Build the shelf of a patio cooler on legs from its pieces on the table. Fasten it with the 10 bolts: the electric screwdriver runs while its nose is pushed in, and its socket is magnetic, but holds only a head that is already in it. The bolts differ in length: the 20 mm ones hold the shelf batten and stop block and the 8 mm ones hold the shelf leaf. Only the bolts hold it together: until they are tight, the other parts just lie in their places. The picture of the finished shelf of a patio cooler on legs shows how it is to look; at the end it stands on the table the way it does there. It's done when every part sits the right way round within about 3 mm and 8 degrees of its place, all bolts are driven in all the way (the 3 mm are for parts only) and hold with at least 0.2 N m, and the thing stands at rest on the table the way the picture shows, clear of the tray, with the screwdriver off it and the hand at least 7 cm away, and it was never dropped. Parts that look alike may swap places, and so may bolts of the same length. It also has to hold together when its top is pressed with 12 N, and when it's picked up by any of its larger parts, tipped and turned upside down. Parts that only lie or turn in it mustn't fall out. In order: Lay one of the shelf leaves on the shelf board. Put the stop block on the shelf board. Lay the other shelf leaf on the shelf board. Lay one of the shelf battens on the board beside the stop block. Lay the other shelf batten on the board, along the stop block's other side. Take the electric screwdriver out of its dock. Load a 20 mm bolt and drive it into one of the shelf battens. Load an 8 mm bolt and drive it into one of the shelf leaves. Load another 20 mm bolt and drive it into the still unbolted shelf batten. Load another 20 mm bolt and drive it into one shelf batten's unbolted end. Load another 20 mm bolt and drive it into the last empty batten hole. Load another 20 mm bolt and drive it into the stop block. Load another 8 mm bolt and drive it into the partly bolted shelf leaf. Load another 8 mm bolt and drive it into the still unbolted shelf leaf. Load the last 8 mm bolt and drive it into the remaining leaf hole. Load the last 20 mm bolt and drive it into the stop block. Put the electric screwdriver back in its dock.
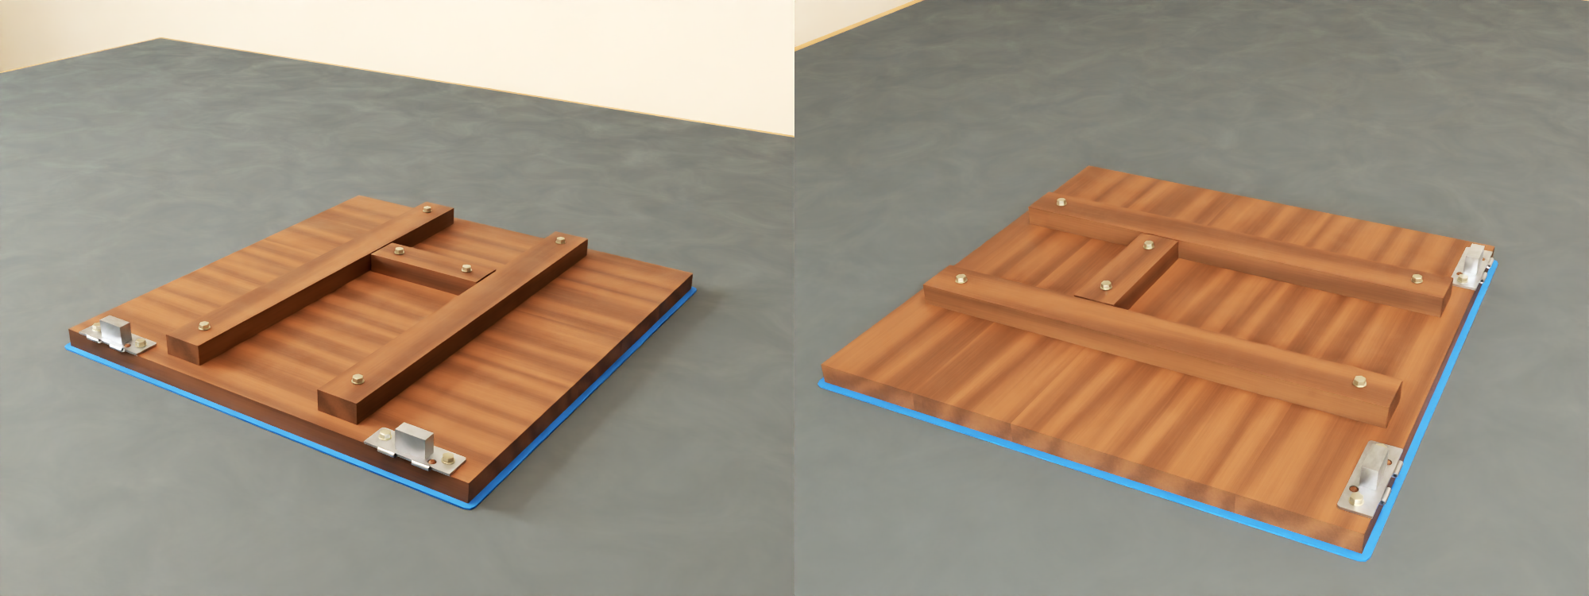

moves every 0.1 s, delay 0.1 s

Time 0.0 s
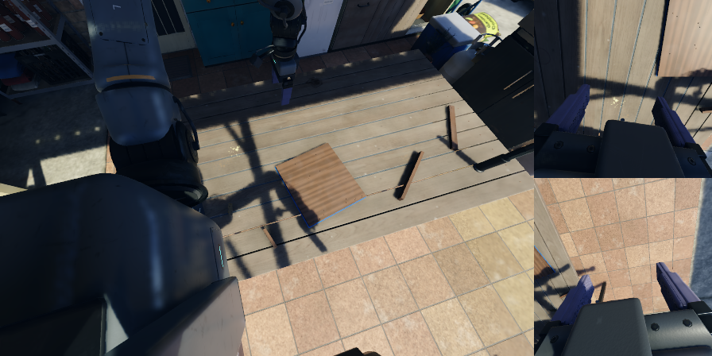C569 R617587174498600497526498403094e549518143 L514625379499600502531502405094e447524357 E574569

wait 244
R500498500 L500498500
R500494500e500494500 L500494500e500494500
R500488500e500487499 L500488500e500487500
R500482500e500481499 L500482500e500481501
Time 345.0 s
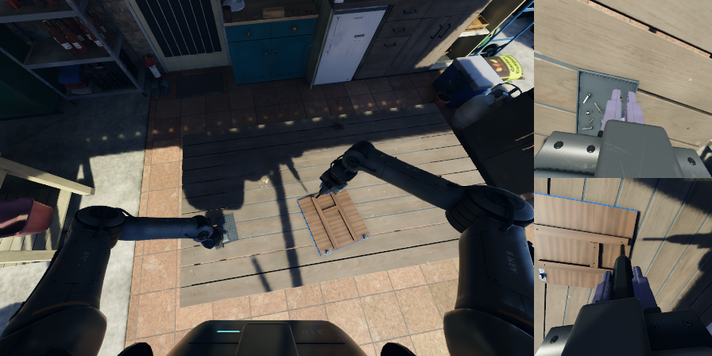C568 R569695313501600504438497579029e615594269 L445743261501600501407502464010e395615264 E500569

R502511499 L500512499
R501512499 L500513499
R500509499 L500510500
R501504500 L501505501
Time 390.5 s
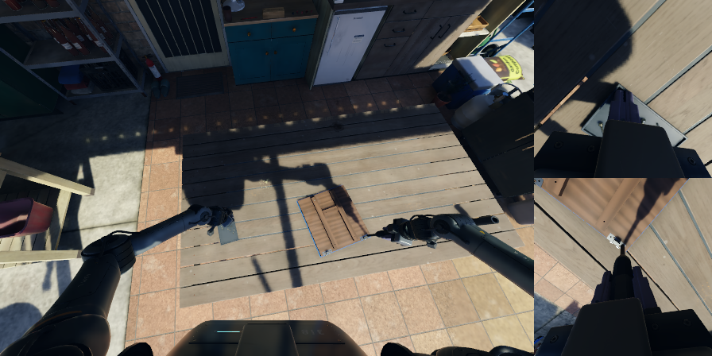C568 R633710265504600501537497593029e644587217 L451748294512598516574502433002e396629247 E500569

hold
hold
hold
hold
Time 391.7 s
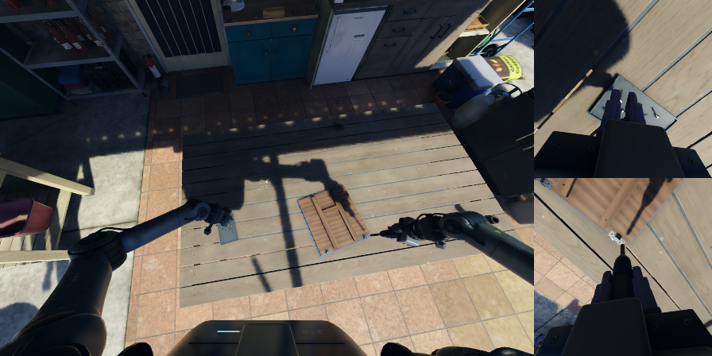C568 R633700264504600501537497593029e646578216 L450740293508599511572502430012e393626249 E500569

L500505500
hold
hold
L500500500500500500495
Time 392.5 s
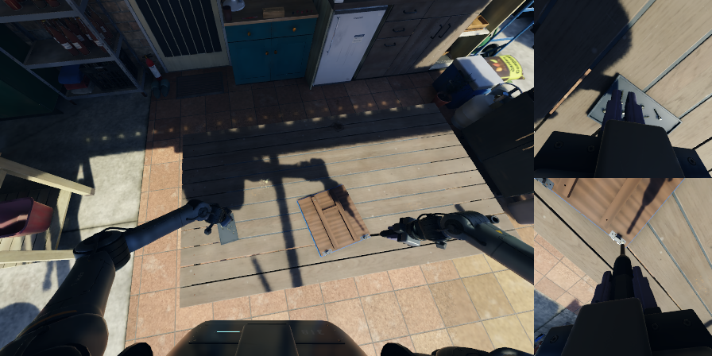C568 R633700264504600501537497593029e646578216 L450742293509599511572501430010e394626249 E500569

hold
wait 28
L501502500
L501507500
L502511500
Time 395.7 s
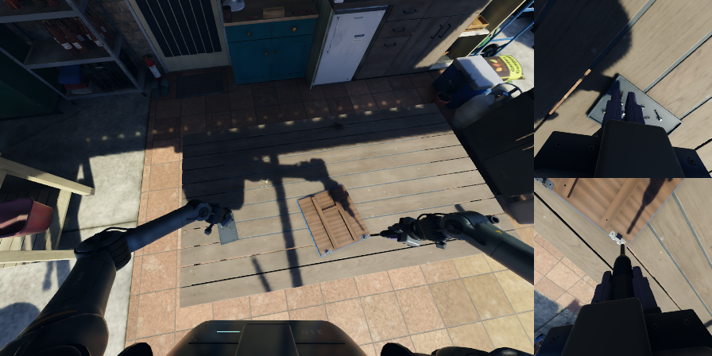C568 R633700264504600501537497593029e646578216 L450744293509599511572501430010e395627249 E500569

L502511500
L501508500
L500504500
L500501501
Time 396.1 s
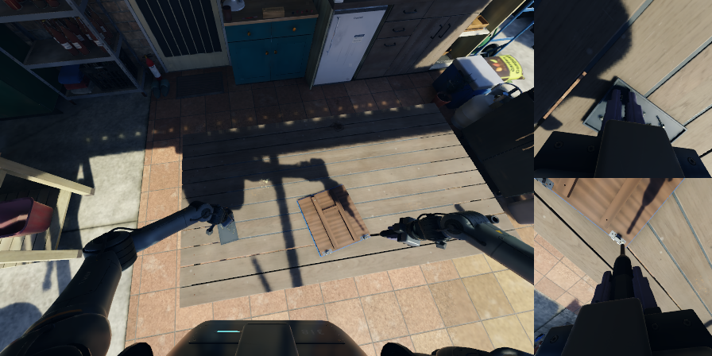C568 R633700264504600501537497593029e645578216 L450747292509599511572501430010e397629249 E500569

hold
hold
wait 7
L500502500
L500504500500500500490
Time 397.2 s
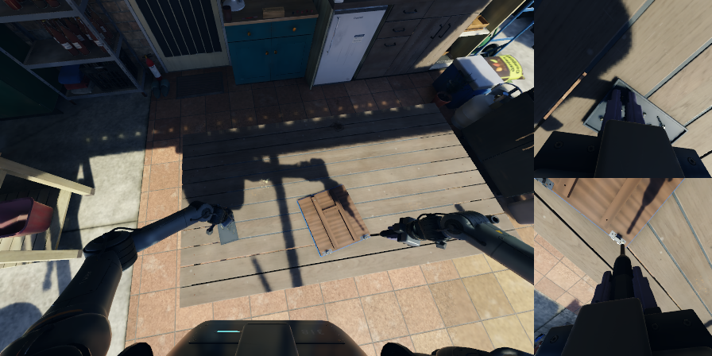C568 R633700264504600501537497593029e646578216 L450748293509599511572501430010e397629250 E500569

hold
hold
hold
hold
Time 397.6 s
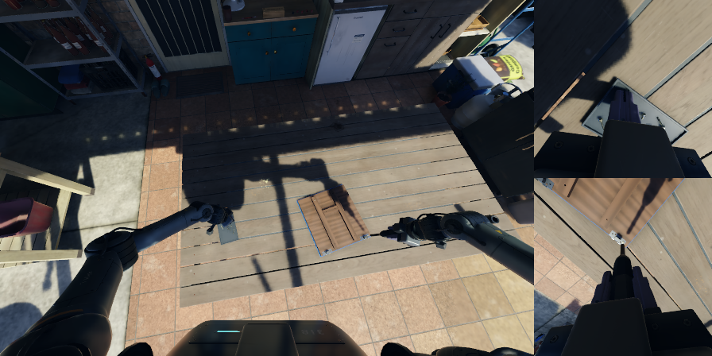C568 R633700264504600501537497593029e645578216 L450748292509599510572501430001e398629250 E500569

hold
hold
hold
hold
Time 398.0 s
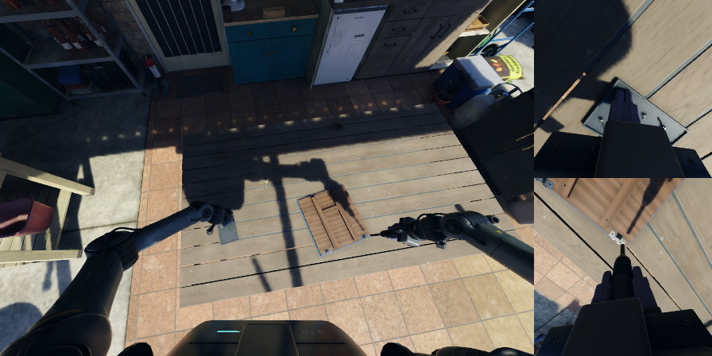C568 R633700264504600501537497593029e646578216 L450748293509599511572501430001e398629250 E500569

hold
hold
hold
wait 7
R495498500502501501500 L500496500
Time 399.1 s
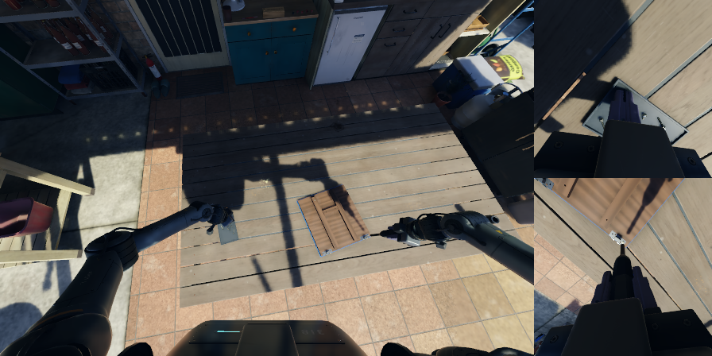C568 R633700264504600501537497593029e646578216 L450748293509599511572501430002e398629250 E500569

R485496500505501502500 L500487500
R472495499507500503500 L506479503498495500500
R459495498510500504500 L515477508495487499500
R452494499512501505500 L525480512492480498500
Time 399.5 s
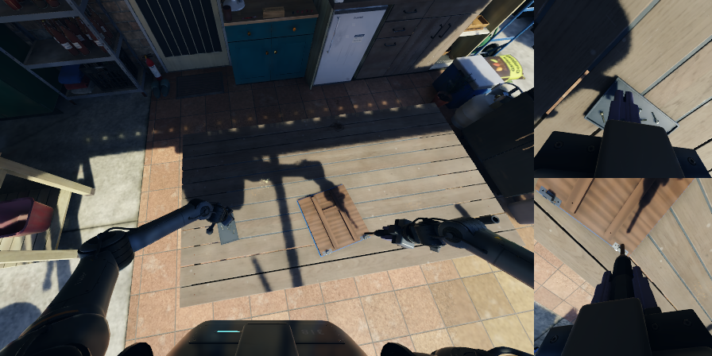C568 R624699264501600510538491592029e646575215 L452742294508599509576500435002e395627249 E500569

R449495500513501506500 L531486514490476497500
R448496500513501506500 L533490516490473496500e530507515
R447497499513501506500 L535491517490472495500
R447498500514501506500 L535490517491472494500
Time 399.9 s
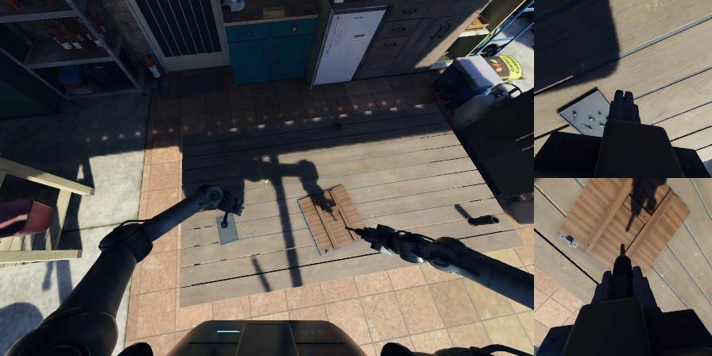C568 R598698264492595532542474587029e646574213 L466735301513599498596487474002e408631256 E500569

R448500500514501506500 L536490516492472492500
R448501499513501506500 L535490516493472492500
R448501499513500506500 L535490518494472491500
R450502499514501505500 L534490519496474491500
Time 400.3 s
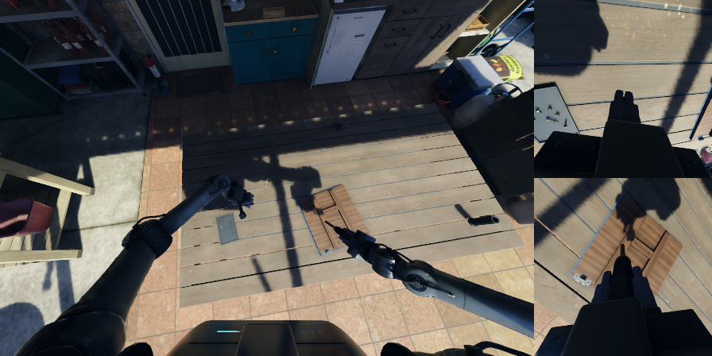C568 R575699264485585550546461580029e644588209 L481731308527596495595474518002e419634258 E500569

R450504498514501505500 L531492517497476491500
R449506498514501505500 L524496513498482493500
R449506499514501505500 L516502508499489496500
R449507499514501505500e466551484 L509505504500495498500
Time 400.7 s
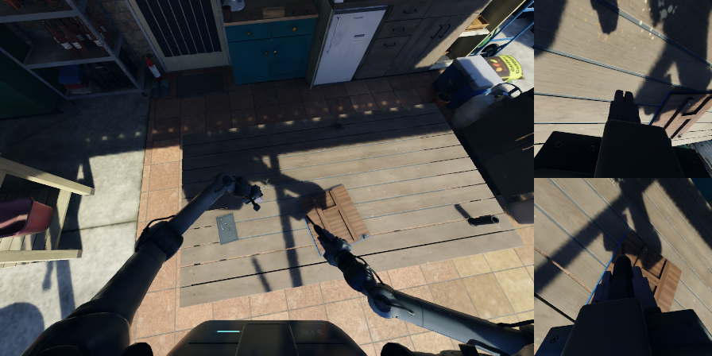C568 R553701264480572567551449570029e633612201 L491730314537593500583466544002e425636256 E500569

R450508499513500505500 L504504501
R449509499513500505500
R450510497513501505500 L500500500500500500500
R451511496514501505500
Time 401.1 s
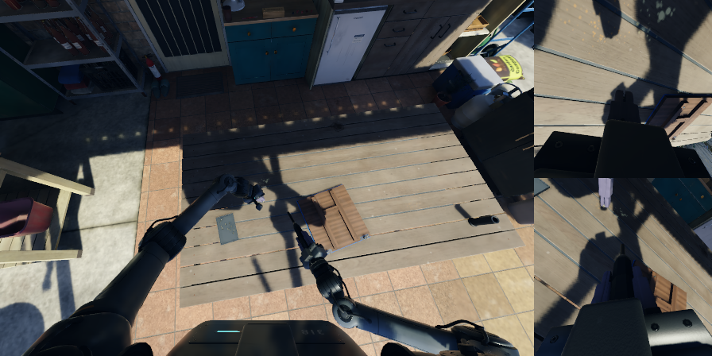C568 R531706263476555580555440558029e615631195 L492731314538593501582466545002e426636256 E500569

R451512496513501505500
R455512500512501504500
R461513506510501503500
R472513511506500503500
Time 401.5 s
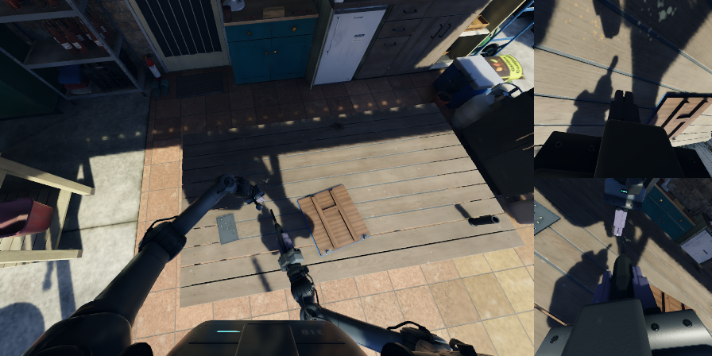C568 R511712264475538589560434545029e593643191 L492731314538593501582466546002e426636256 E500569

R484510514
R495506512501500500500
R499502506
hold
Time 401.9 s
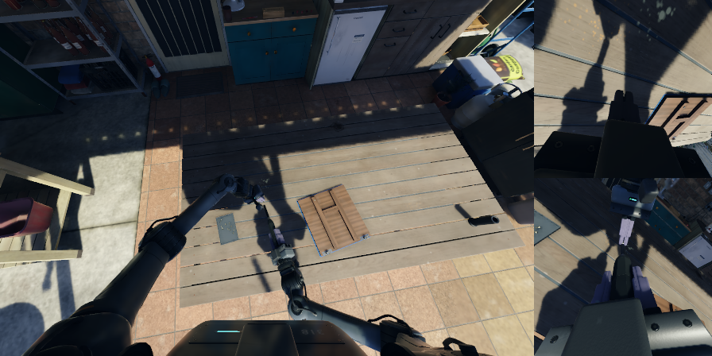C568 R507715268474535590561433543029e587646193 L492731314538593501582466545002e426636256 E500569

L500500500
hold
hold
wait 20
L500499499
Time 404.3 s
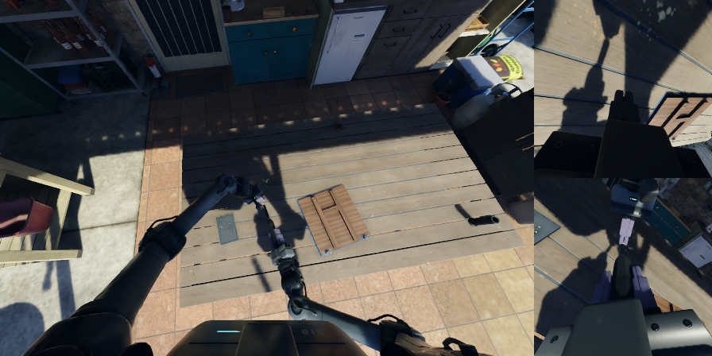C568 R507715268474535590561434544029e587646193 L492731314538592501582466545002e426636256 E500569

L501497495
L501496490
L501496491
L501497495
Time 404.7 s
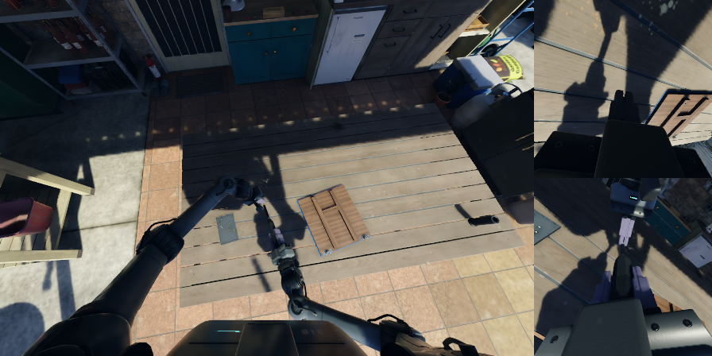C568 R507715268474536590561434544029e587646193 L493729311538593501582466545002e423637254 E500569

hold
L501499499
hold
hold
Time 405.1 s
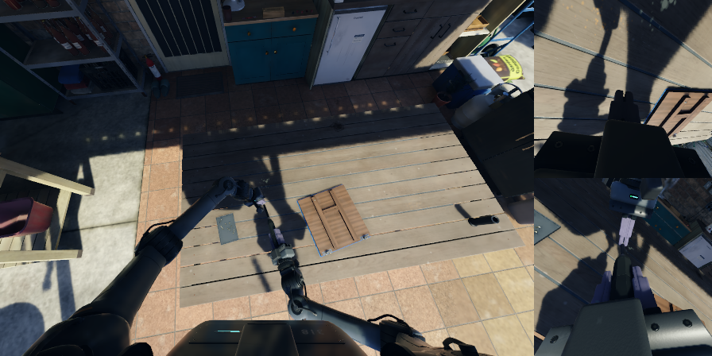C568 R507715268474535590561434544029e587646193 L493729310538592501582466545002e423637253 E500569

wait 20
L499501500
hold
L500500499
L501499498
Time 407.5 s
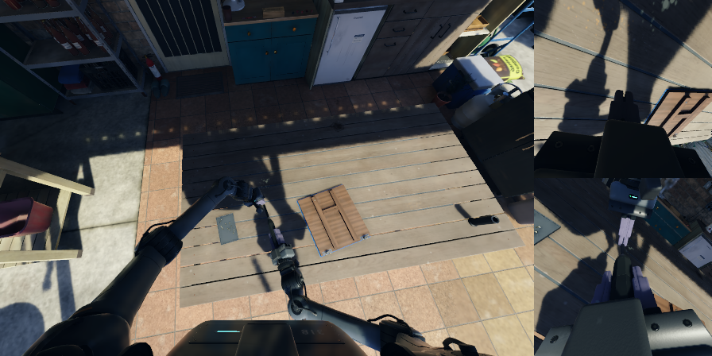C568 R507715268474535590561434544029e587646193 L493729310538592501582466545002e423637253 E500569

L501498497
L501498497
L502498496
L502499496
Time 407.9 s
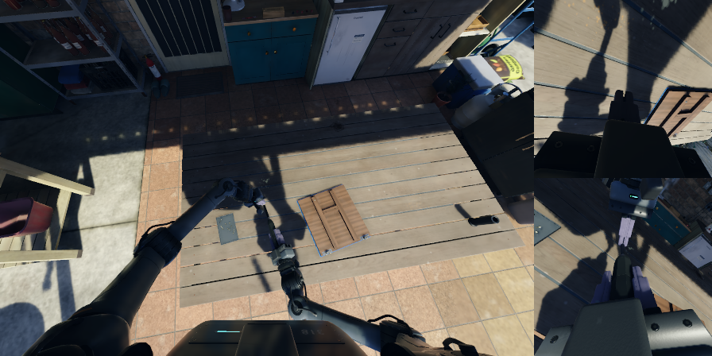C568 R507715268474535590561433543029e587646193 L493728309538593502582466546002e422638252 E500569

R499500502500500501500
R499500502497504510500
R499500502493508522500
R499500502489512532500e498499494
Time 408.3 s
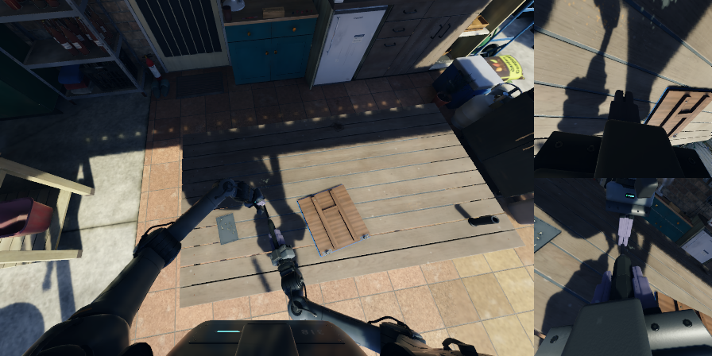C568 R506715268474536590573446542029e586646191 L493728309537593502582466546002e422638252 E500569

R499500502487515539500
R499500502486516542500
R499500502485517543500 L502500497
R499500502485517543500
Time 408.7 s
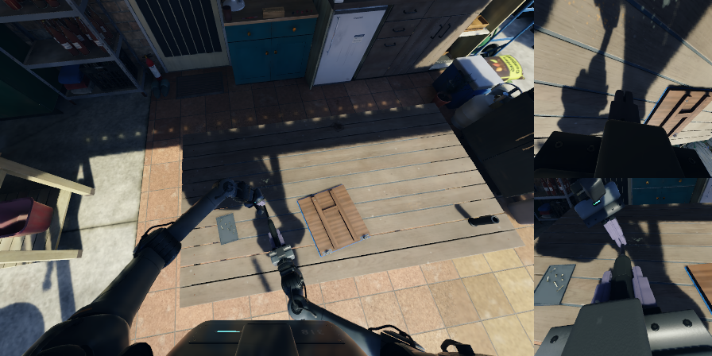C568 R505714268473538589596508526029e584645186 L493728309538593502582466546002e422638252 E500569

R499500502486516543500
R499500502488515538500e494498490 L502500498
R499500502490512530500
R499500502494507518500
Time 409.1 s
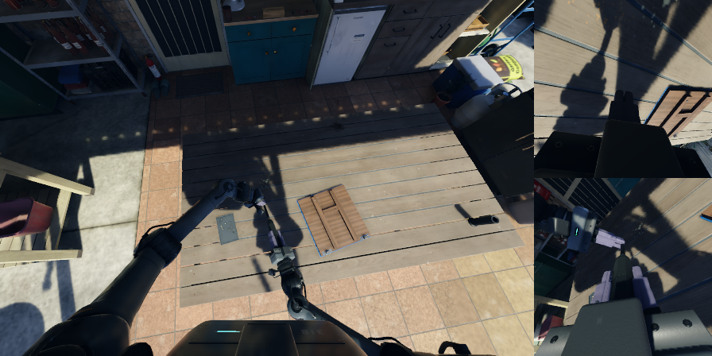C568 R505713269471538588579561500029e581644180 L494728309538593502582466546001e422638252 E500569

R500499502498502507500
hold
hold
R499500502500500500500
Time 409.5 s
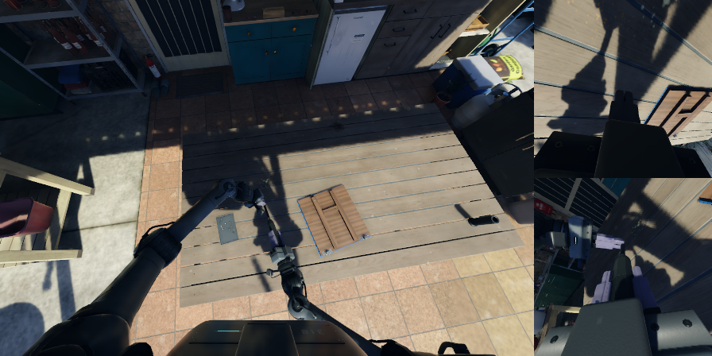C568 R506712269470538587575566497029e581644180 L494728309538593502582466546002e422638252 E500569

hold
hold
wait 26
L501500498499500499514
L501500498499500499508
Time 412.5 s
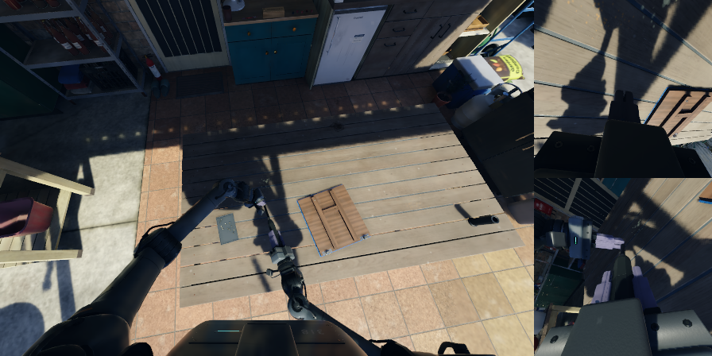C568 R506712269470538587575566496029e581644180 L494728309538593501582466546002e422638252 E500569

hold
hold
hold
hold
hold
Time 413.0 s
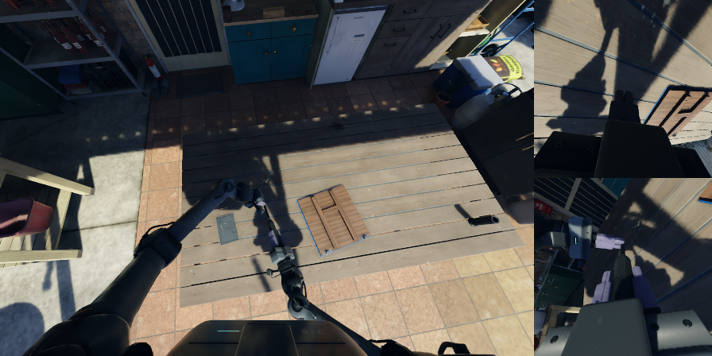C568 R506712269470539587575566496029e581644180 L494728308538592501582465546010e422638252 E500569

hold
R499499499
R503496492500499500500 L494496498500500501500e492498500
R509492484499498500500 L486491496501499503500
R523491485495491498500 L472496490502496506500
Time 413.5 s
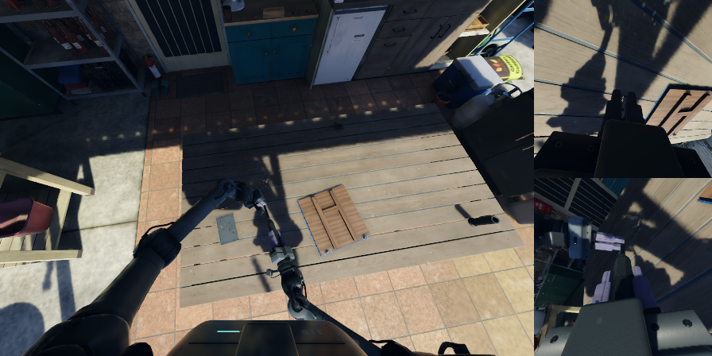C568 R507711267470539587575566497029e585642178 L492727308537593502582466546010e419638251 E500569

R537491492489483495500 L460506482503494510500
R547489499487478492500 L454511478503492512500
R548487501487476491500 L453511477503492512500e468498475
R549488500487476490500 L450511476503492513500
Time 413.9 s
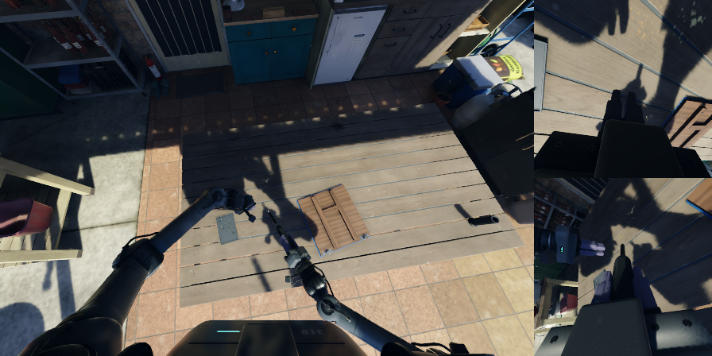C568 R523707263453556568580559507029e617627188 L474729300522597508582477553010e405638240 E500569

R551489500488476488500 L451512476503491513500
R552489500489476487500 L451512476502491514500
R553488500490476486500 L450510475501492514500e478492484
R554488502492476484500 L453510478501493512500
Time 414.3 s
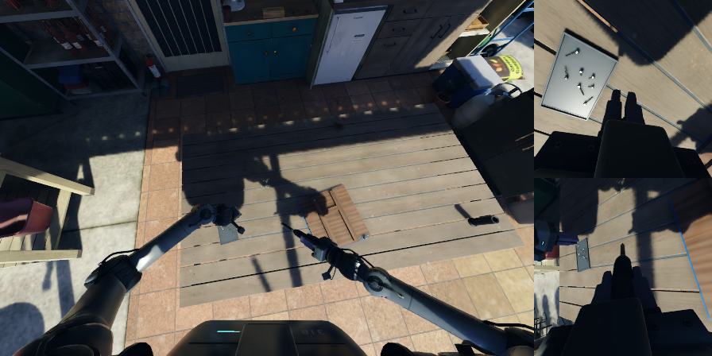C568 R545703262446576536584547528029e638604205 L452734288500599513577491563010e394635231 E500569

R556488502493477483500 L457513479501493511500
R557488501494477483500 L472515485500495508500
R558487501495476483500 L487516493500498504500
R559487503497476483500 L496511499
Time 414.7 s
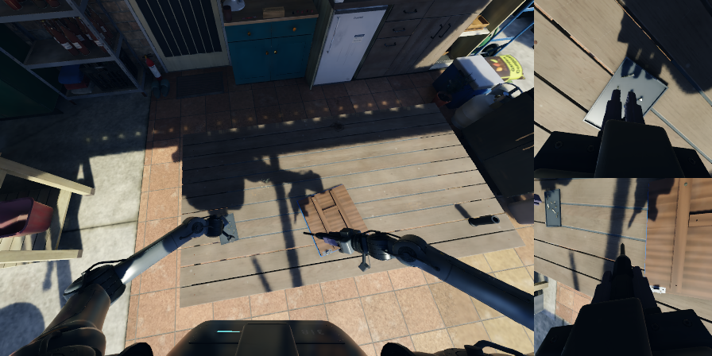C568 R569698261459591510579530554029e643589214 L437739280485598514572501569010e391634227 E500569

R558487504499476482500
R558486504501476482500
R559485505502476482500
R556488505503478483500
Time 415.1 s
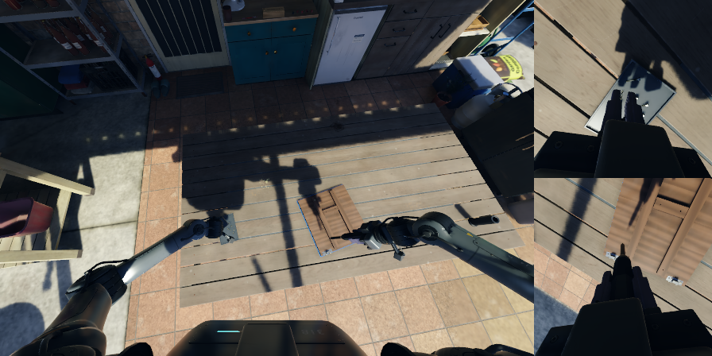C568 R595692261484599498560511579029e645581216 L436741280485598514572501569010e391634227 E500569

R549494505504480485500
R533505504503486490500
R516514503502493495500
R505513501
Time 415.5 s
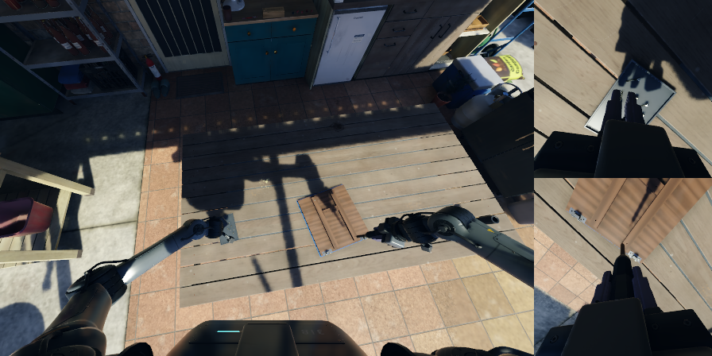C568 R613693263503600501539498592029e645579216 L436741280485598514572501569010e391634227 E500569

hold
hold
hold
hold
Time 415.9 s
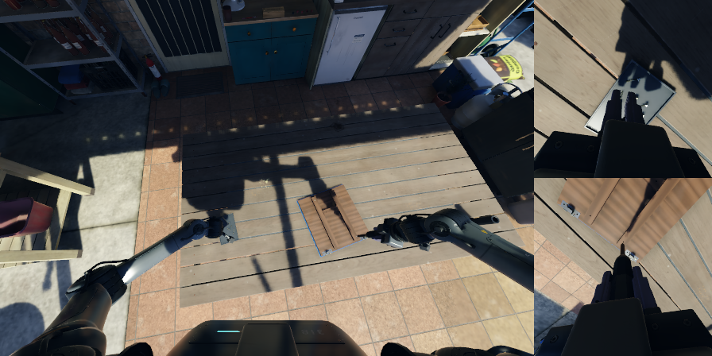C568 R614695263504600502538497593029e645580216 L436741280485598514572501569010e391634227 E500569

hold
hold
hold
hold
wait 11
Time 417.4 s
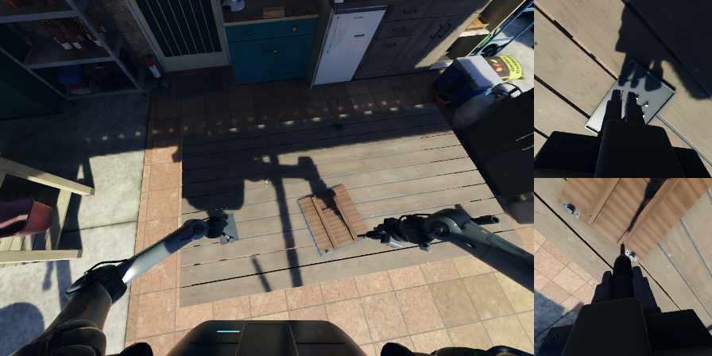C568 R614695263504600502538497592029e645580216 L436741280485598514572501569010e391634227 E500569

hold
hold
hold
hold
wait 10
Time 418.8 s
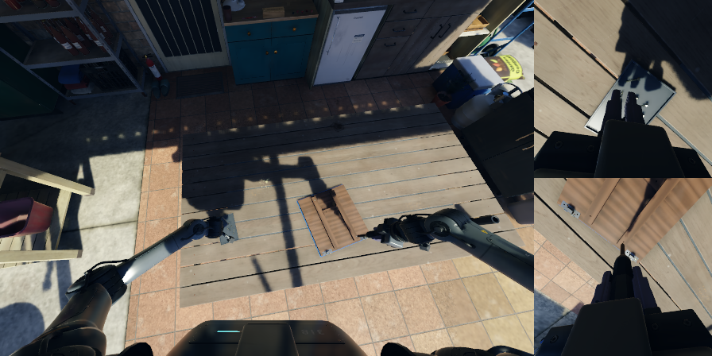C568 R614695263504600502538497592029e645580216 L436741280485598514572501569010e391634227 E500569

hold
hold
hold
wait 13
R500501501 L500503500
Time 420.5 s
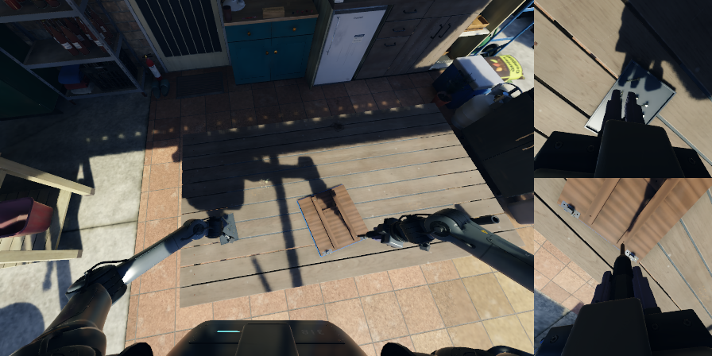C568 R614695263504600502538497592029e645580216 L436741280485598514572501569010e391634227 E500569

R501506502 L500509499
R502510502 L500513499
R502510501 L500513500
R501507500 L500510500
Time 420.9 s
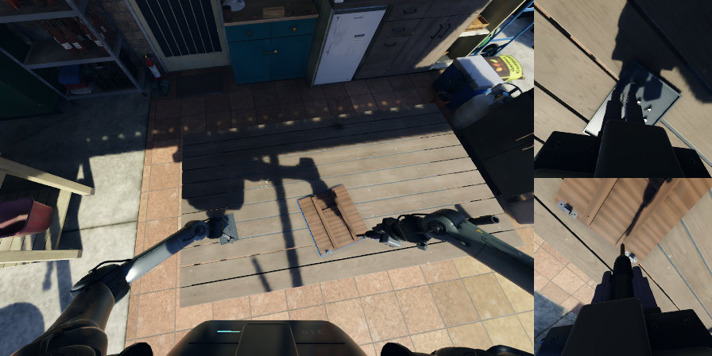C568 R614699264504600502538497593029e645583216 L436746280485598514572501569010e393636228 E500569

L500505500
hold
hold
hold
hold
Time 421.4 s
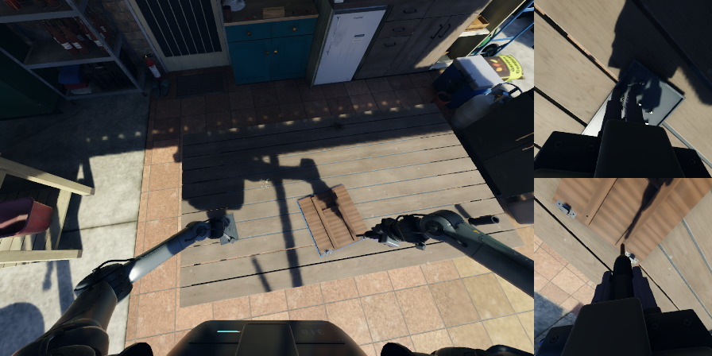C568 R614700264504600502538497592029e645584216 L436747280485598514572501569010e393636228 E500569

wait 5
L500500501e500498504
hold
R500499501 L500501501
L501503500
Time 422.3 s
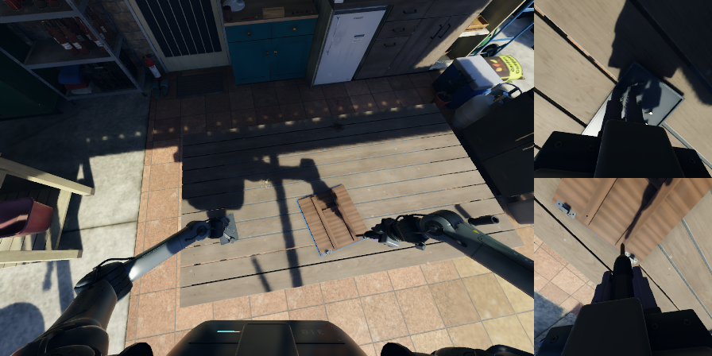C568 R614700264504600502538497592029e644584216 L436748280485598514572501569010e394636229 E500569

R500500500 L501503500500500500490
R500502501
R500502500
R500502500
